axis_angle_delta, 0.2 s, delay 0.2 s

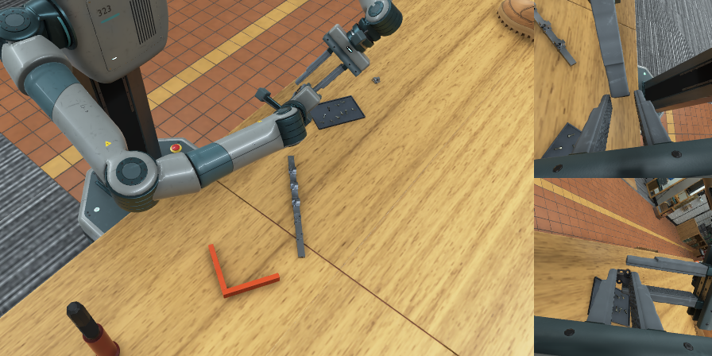R 511 221 148, -44 79 -43, 40 60 70, 19. L 504 247 148, -41 -59 -69, -81 -11 57, 34. Base. Camera 1058 -569 1020, -39 47 -79, 76 65 0

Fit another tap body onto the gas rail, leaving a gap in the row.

right position: 1.0 -1.6 0.1; rotation: -0.97 0.10 -0.22 2.2; gripper: 0.0
left position: 1.6 4.1 1.1; rotation: 0.83 0.01 0.56 5.6
base: 0.0 0.0 0.0
